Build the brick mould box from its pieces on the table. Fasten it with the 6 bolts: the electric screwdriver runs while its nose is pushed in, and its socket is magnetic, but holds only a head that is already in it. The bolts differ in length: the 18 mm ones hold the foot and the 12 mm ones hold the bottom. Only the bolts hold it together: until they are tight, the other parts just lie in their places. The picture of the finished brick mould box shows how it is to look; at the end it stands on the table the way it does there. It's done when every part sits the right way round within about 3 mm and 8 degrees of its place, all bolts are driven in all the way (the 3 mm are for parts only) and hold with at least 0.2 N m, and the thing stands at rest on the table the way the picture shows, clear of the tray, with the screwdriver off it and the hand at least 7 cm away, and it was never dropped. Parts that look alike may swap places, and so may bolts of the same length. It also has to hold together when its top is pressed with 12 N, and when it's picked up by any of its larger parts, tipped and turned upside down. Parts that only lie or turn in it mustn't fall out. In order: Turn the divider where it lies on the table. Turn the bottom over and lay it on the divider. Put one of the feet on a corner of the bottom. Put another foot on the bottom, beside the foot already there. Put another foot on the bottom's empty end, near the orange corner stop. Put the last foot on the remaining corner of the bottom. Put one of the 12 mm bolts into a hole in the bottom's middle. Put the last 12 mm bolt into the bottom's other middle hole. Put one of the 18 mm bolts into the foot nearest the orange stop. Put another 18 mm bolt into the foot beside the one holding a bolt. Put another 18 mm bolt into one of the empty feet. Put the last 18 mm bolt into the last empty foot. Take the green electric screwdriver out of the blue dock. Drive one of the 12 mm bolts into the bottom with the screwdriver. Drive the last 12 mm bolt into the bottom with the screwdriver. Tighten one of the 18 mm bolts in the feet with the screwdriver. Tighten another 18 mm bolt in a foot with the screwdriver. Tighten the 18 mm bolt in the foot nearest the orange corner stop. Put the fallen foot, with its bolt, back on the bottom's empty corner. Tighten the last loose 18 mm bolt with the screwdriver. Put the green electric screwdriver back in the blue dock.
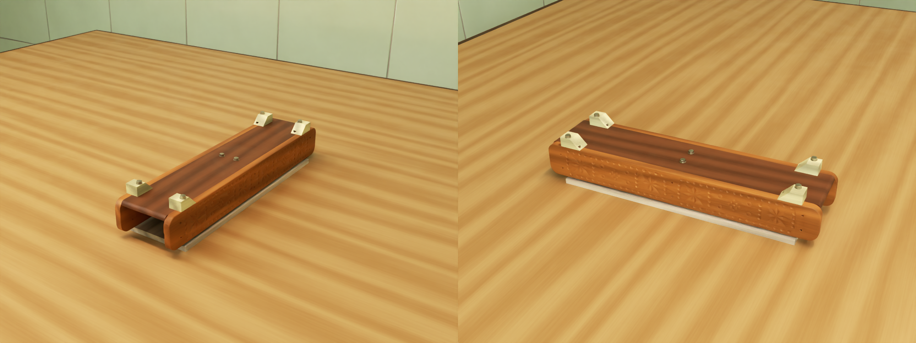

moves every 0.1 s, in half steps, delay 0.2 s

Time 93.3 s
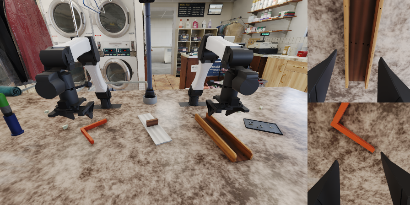C524 R426572377501600503600499505075 L573573384499600501600501505075

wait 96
R506492502498502499500
R518478503496506499500
R541468504493516500496
R570464508493526500500
R595472510493534500495
R610484513493542500500
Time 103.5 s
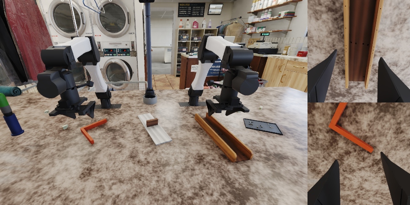C524 R429571377501600503600499500072 L573573384499600502600501505075

R616492515496548499495
R617498521497550500500
R617502528497550500495
R615506534497550500500
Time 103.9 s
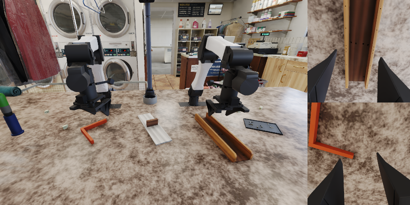C524 R448569379502600500597499475062 L573573384499600501600501505075

R615510538497552500495
R611512543497552500500
R604514546497552500496
R601516551498552499500
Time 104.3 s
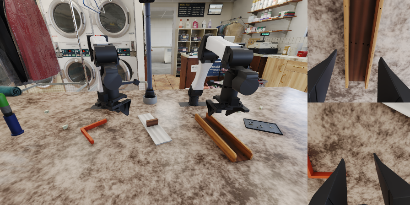C524 R473571386501600500581499441052 L573573384499600501600501505075

R591518548497550498497
R573516541496542499500
R558514533496534499500
R543514525497526500500
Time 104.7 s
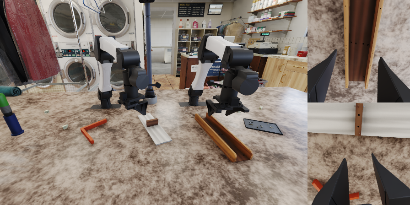C524 R490575394502600500560499420045 L573573384499600501600501505075

R528516519497518500500
R515520513498512503500
R507526507
R502524504499504504500
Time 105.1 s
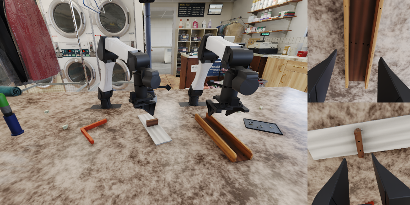C524 R499578400501600499545499411045 L573573384499600501600501505075

R500524503
R499518502502502504500
R499516502
hold
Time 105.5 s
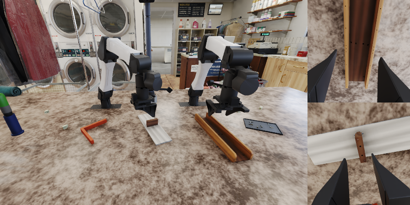C524 R500581400500600498542498409045 L573573384499600501600501505075

hold
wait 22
R500514500
R498528496503502502500
R497542493504502501500
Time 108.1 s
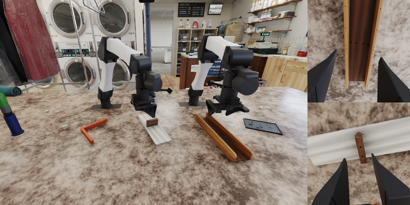C524 R500582401500600499542499409045 L573573384499600501600501505075

R497550493504502501500
R497548491504502501494
R497544493
R500538497503500500494
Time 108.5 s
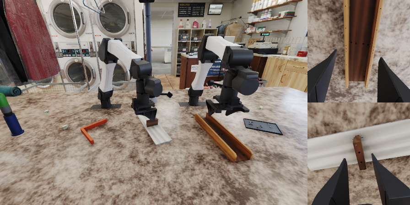C524 R500588399500600500541500409038 L573573384499600501600501505075

R499534502
R496528502
hold
R496516502
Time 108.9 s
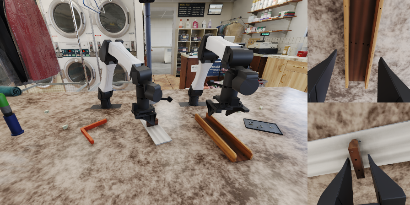C524 R500592398501600500540499408032 L573573384499600501600501505075

hold
R498512503504498501468
hold
hold
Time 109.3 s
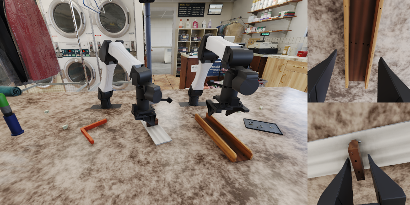C524 R500593399500600500541500409026 L573573384499600501600501505075

hold
R498498499501500498500
R504476498498500496500
R507460497496500495500
R506454495
R509454491496500492500
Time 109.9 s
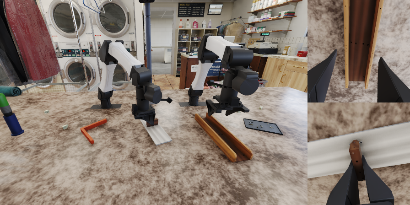C524 R500593399500600500541500409013 L573573384499600501600501505075

hold
hold
hold
hold
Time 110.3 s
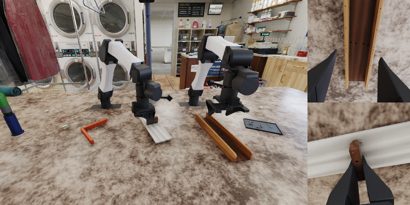C524 R500590399500600501541501409013 L573573384499600501600501505075

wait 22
R507480497498496496500 L503494500500498500493
R506492499500488497500 L510482500503496500500
R506500499500476500500 L523484494501490498482
R508504503500460500500 L546506486498480499500
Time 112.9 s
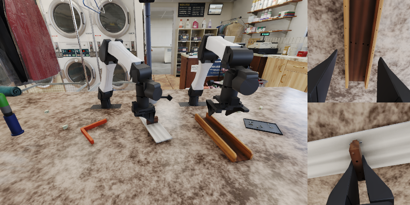C524 R500589399500600501543500410013 L573572384499600502600501506068

R507504500500450500500 L556536486501476498491
R504504501500442503500 L550554488501480498500
R502504501500438503500 L531558495503488500500
R500504500500434500500 L517550500503492500500
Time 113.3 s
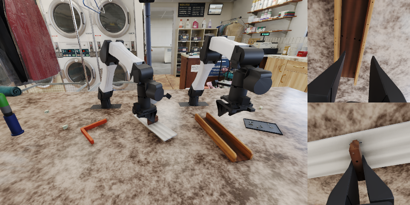C524 R501590399500600500568501426013 L582575381500600500599500517046

R498504499500434500500 L510538500
R497506498500436500500
R496508495500442500500 L503516502
R495510494499450502500
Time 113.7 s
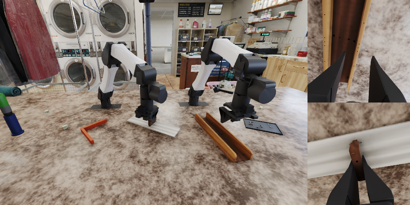C524 R500591399500600500591500460013 L584581381500600500598500520046

R497510493499462502500
R501508491498470499500
R506508492498478499500
R507508493498482499500
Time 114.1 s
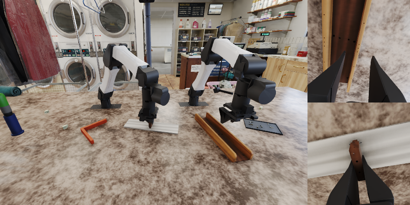C524 R499592398499600500599501483013 L584581381500600500598500519046

R506510495500488500500
R499518502500490503500
R497522505502494504500
hold
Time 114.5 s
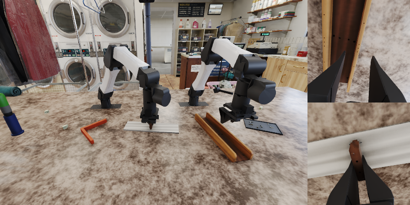C524 R499593397500600499600500492013 L584581381500600500598500519046

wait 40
R497522505502494504527 L503514502
R499518504502496504500 L499530502503498500500
R502512501500498503500 L496550499503500500500
R504492501498500499500 L496558502
R507472500497500498500 L498556503501500498497
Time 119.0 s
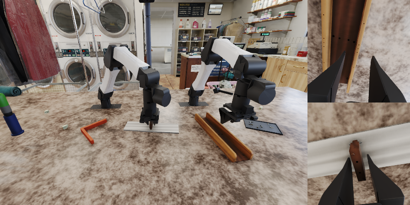C524 R499593397500600499600500492040 L583583381500600500598500519046

R508454499 L497548505501500498507
R508438496495500497500 L495544504503500500496
R505426489495500489500 L495536504
R500414486498500482500 L498532503503500500460
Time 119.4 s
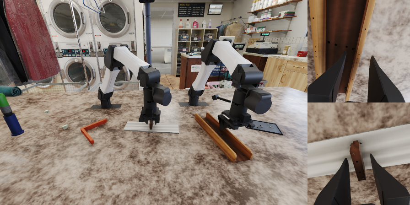C524 R500590398499600499600501493040 L583592381500600500598500519043

R500400486499498470500 L499524504503500500461
R499392484500496461500 L498514503
R498396486499494460500 L497484500500500497500
R498408489496492463500 L498450496496500499500
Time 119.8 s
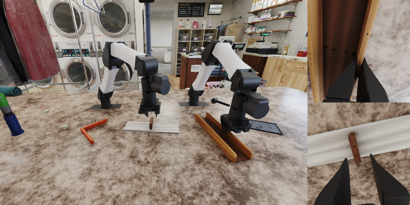C524 R500577396511599500599489493040 L583594381500600500598500519007

R499426492495492472500 L496428492
R499442492493494478500 L496420488491500499500
R500458493494496484500 L496432488
hold
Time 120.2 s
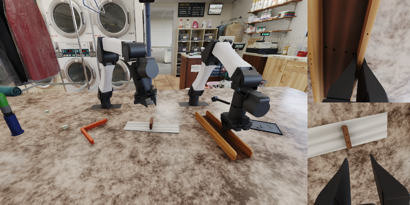C524 R500563393530596500595470498040 L583589381500600502598500519007

hold
hold
hold
hold
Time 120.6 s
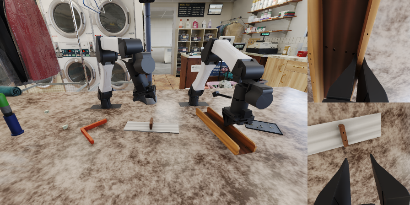C524 R499561393534594500594466498040 L583585380500600499598500518007

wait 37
R496480495498498496500 L491470499494502501500
R487480491500498497500 L484458499494506505500
R471468485499494494500 L464448506490512515500
R452454478496490492500 L439442521488522528500
R431448474492486487500 L415442531484530537500
